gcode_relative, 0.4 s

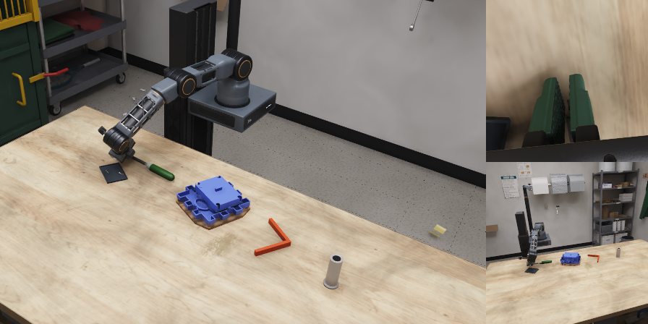R -114 -505 787, -32 60 -73, 5 79 61, 9. Base. Camera 1127 -1849 1964, -39 74 -55, 85 51 8

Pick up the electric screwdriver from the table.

G91 G1 X4.0 Y-5.5 Z8.6 A-0.4 B0.3 C0.0 S9.7
